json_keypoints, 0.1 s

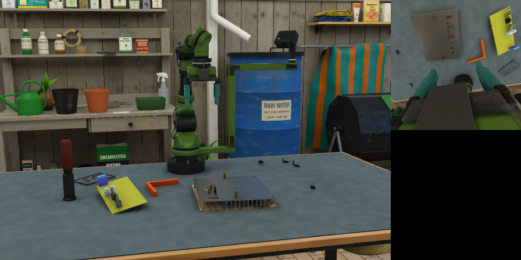R 359 0 344, -2 0 -100, -2 -100 0, 94. Camera 1863 -316 510, -97 19 -17, 19 98 -1
{"arm": {"points": [361.8, 0.1, 463.6, 360.3, 57.3, 343.8, 358.6, -56.7, 343.6]}}

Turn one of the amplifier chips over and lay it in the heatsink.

{"arm": {"points": [363.0, 28.5, 466.2, 355.7, 66.1, 346.6, 350.6, -7.8, 346.6]}}
